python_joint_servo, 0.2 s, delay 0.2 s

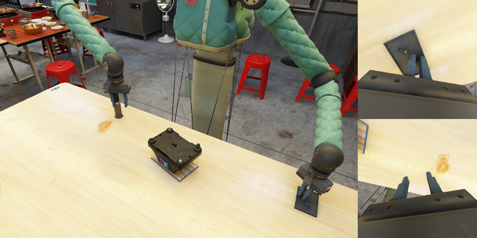R joints 90 44 -120 119 -106 64 49, 614 -163 182, 0 0 -100, 50 -87 0, 46. L joints -12 48 9 93 -128 82 -39, 552 696 18, 8 -6 -99, -57 -82 0, 11. Torso joints 850. Camera 1282 542 797, -70 -40 -60, -50 86 2
right.servo_j([1.575, 0.764, -2.098, 2.074, -1.849, 1.112, 0.851])
right.gripper.move(0.046)
left.servo_j([-0.202, 0.832, 0.157, 1.625, -2.232, 1.437, -0.672])
left.gripper.move(0.011)
torso.move(0.850)

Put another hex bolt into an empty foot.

left.servo_j([-0.206, 0.840, 0.163, 1.635, -2.225, 1.445, -0.667])
left.gripper.move(0.000)
